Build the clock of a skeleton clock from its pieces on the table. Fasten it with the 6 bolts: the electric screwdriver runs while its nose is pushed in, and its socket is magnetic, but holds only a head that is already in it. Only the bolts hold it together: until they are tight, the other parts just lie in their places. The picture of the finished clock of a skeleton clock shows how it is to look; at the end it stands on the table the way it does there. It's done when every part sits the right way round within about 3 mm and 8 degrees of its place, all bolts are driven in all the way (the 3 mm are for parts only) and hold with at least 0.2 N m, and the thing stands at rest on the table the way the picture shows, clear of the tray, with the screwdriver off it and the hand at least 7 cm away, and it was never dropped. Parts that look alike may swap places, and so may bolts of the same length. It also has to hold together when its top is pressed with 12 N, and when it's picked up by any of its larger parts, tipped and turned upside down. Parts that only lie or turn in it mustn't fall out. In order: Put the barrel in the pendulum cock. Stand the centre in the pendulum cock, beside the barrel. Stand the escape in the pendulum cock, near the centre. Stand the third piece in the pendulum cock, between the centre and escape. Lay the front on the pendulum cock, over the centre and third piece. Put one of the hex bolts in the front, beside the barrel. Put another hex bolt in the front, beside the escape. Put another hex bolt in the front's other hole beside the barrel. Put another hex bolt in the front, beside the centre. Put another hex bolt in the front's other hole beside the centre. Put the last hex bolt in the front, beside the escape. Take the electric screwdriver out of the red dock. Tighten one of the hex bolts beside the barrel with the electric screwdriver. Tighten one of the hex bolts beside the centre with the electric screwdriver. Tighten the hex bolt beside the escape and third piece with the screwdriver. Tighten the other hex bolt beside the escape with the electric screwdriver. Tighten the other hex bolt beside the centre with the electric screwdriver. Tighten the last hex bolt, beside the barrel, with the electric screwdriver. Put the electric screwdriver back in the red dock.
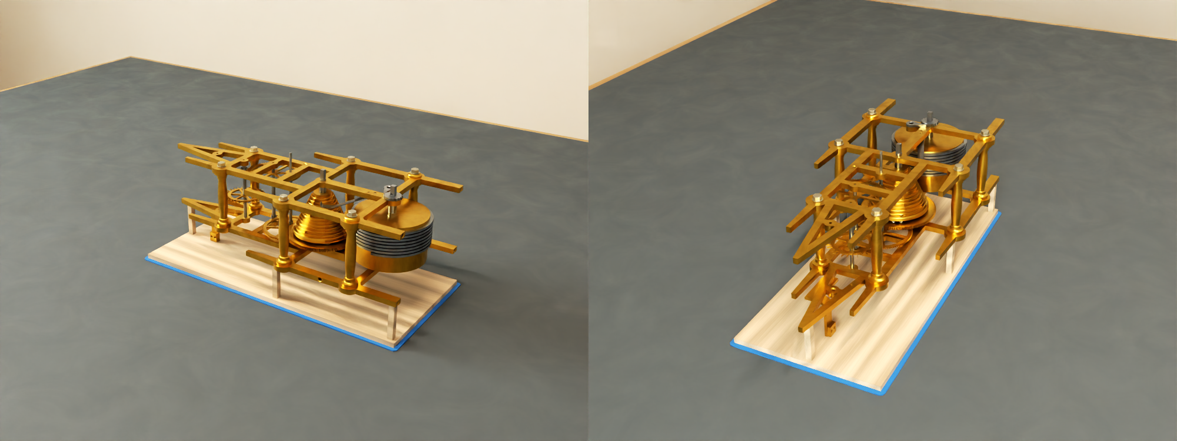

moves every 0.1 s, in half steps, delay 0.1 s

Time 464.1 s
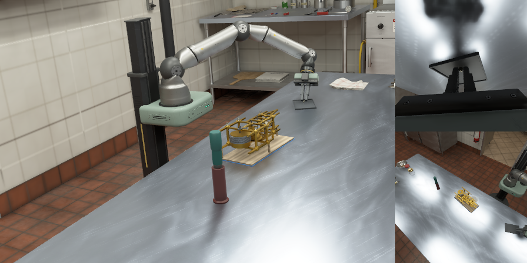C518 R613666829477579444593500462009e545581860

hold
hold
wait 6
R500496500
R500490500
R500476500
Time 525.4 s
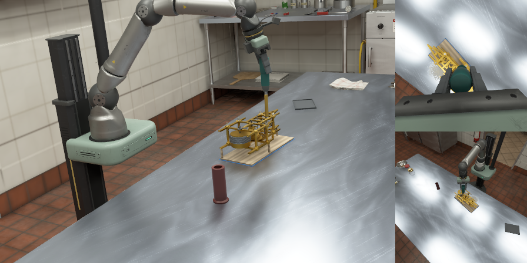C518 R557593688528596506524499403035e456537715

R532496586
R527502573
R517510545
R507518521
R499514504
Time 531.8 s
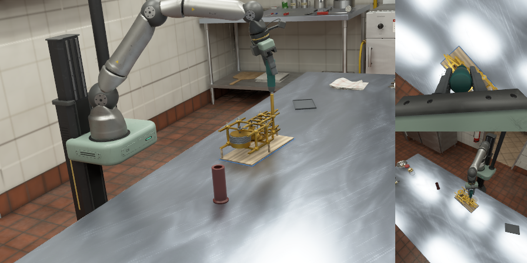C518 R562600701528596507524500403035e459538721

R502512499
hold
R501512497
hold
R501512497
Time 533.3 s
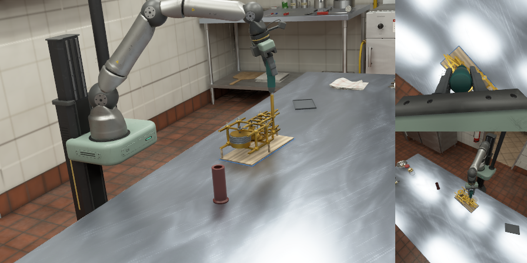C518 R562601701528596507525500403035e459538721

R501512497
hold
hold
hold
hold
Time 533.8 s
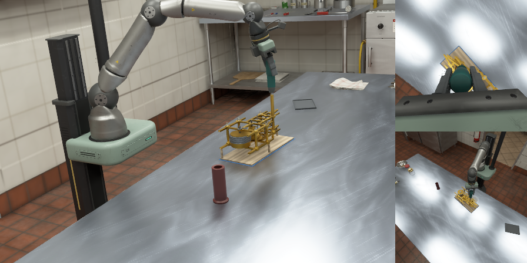C518 R562601701528596507524500403035e459538721

hold
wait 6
R502504499
R502494499
R500482500
R496472501
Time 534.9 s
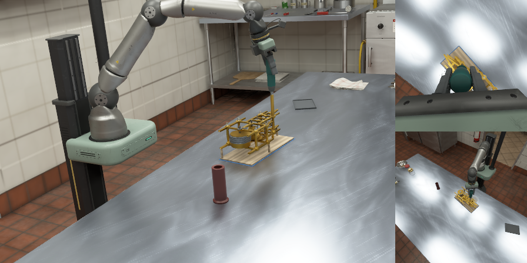C518 R562599701528596506524500403035e459539721

R479460513
R461466528
R452482538
R452498538
R470510525
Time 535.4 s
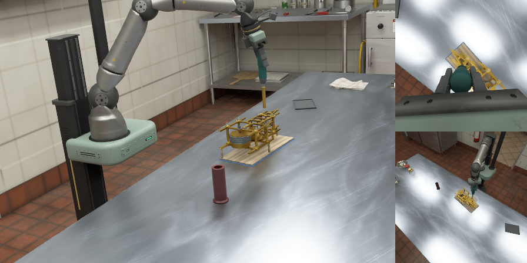C518 R551594709528596506524499403035e448531725

R488514508
R498512501
hold
hold
hold
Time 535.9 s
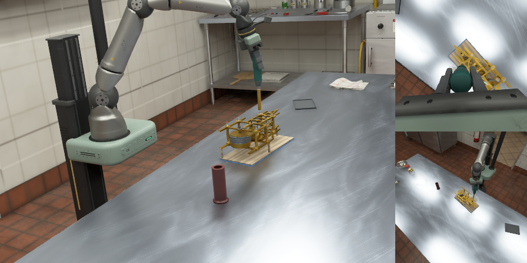C518 R551596710528596506524499403035e447530725

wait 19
R500500500
R501504502
R501504502
R501502502
R500500500
hold
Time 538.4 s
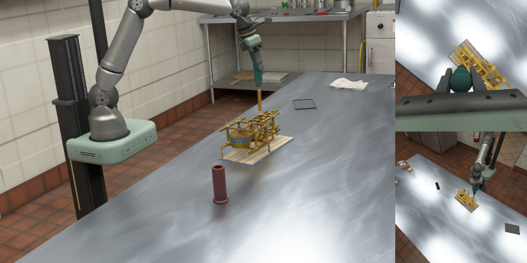C518 R551597710528596506524499403035e447530725

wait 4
R500500500
R500504500
R500506500
R500506500
R500510500
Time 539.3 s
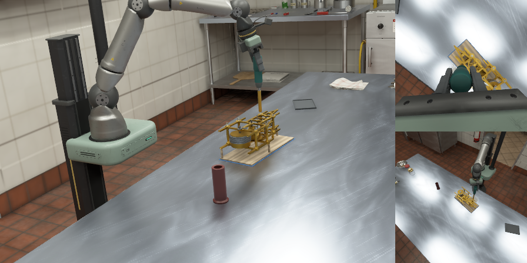C518 R551598710528596506524499403035e447531725

R500510500
R500510500
hold
R498506501
R500510500
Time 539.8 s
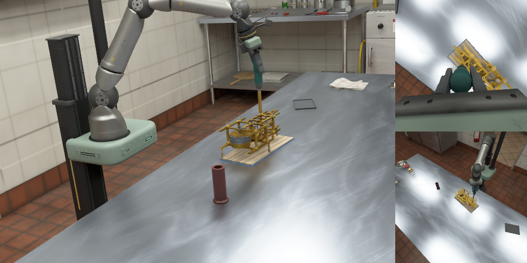C518 R551599710528596506524499403035e447530726

hold
R500510500
hold
hold
R501510502
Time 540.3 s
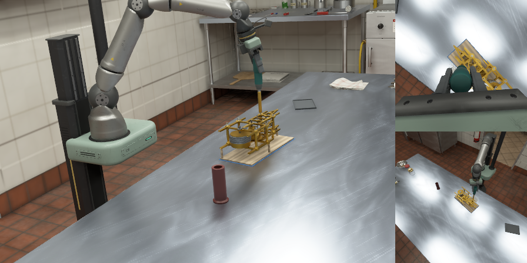C518 R551599710529596506524499403035e447530725

hold
R500512500
hold
hold
R501510502
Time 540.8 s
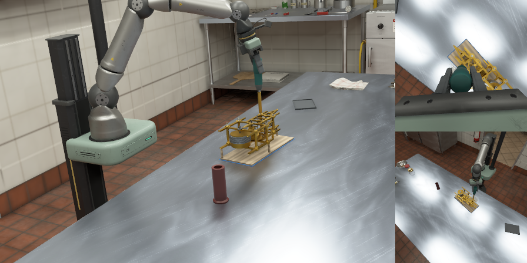C518 R551600710529596506524499403035e447531725

hold
R500512500
hold
hold
hold
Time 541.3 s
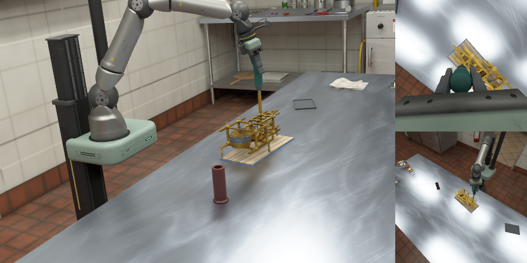C518 R551600710529596506524499403035e447531725

R501512502
hold
hold
R500512500
hold
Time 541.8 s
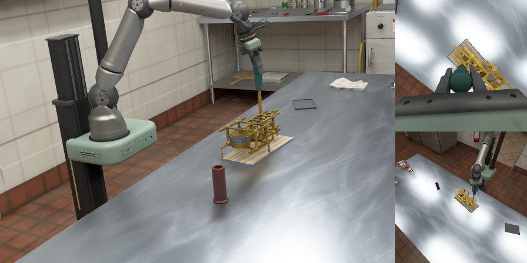C518 R551600710528596506524499403035e447531726

hold
hold
hold
hold
hold
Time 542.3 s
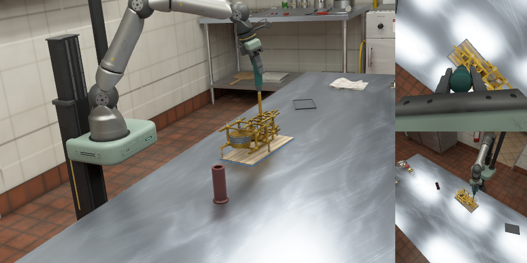C518 R551601710528596506524499403035e448531726

hold
R500512500
hold
hold
hold
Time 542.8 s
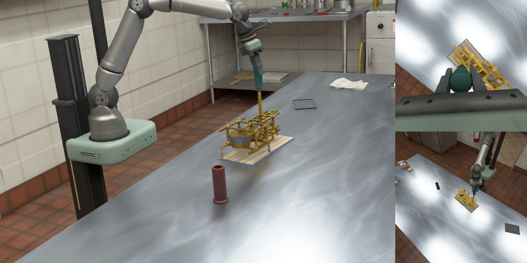C518 R551601710528596506524499403035e448531725

hold
R501512502
hold
hold
hold
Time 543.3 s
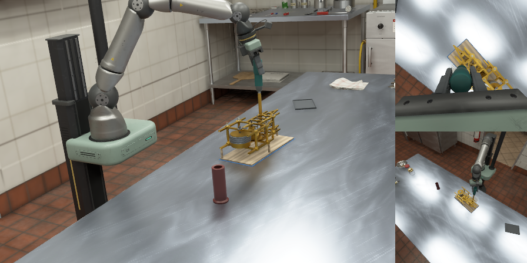C518 R551601710528596506525499403035e448531725

hold
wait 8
R500508500
R500502500
R497492499
R498480501
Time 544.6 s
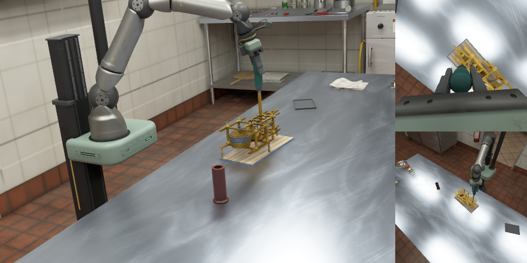C518 R551600710528596506524499403035e447531725

R495468498
R475460488
R454468471
R431478454
R422490446
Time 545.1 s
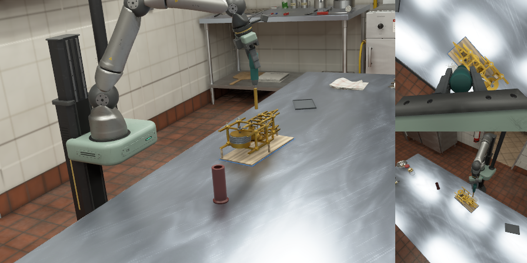C518 R544593706528596506524499403035e439526724

R426498451
R440504461
R467512477
R489518491
R499512498
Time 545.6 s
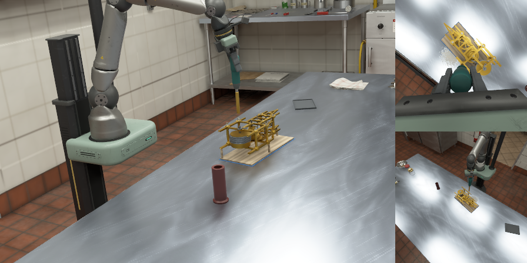C518 R529595695528596506524499403035e429522721

hold
hold
hold
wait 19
R499502503
R499504503
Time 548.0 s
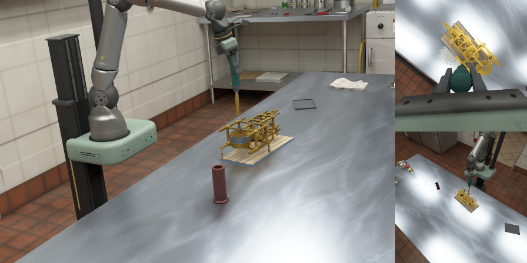C518 R529596695528596506524499403035e429522721

hold
R500502500
R500504500
hold
R500500500
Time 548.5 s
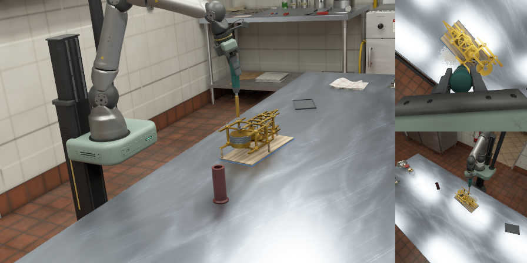C518 R529597696528596506524499403035e429523722

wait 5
R500500500
R500504500
R500508500
R498506501
R499506503
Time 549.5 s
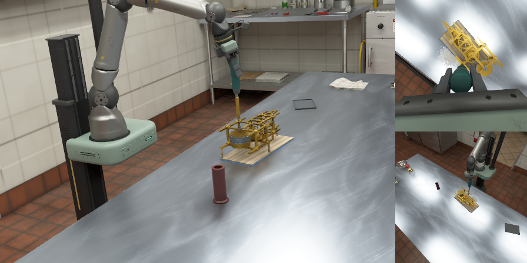C518 R529598696528596506524499403035e430523722

R501506502
R500508500
R500508500
R500508500
R501510502
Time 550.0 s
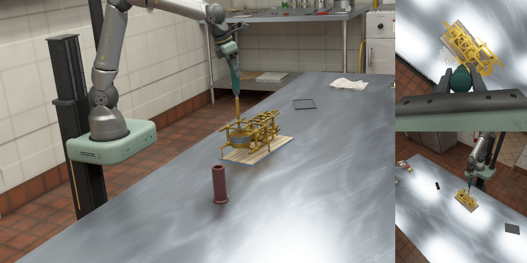C518 R529599696528596506524499403035e430523722

hold
hold
R500510500
hold
hold
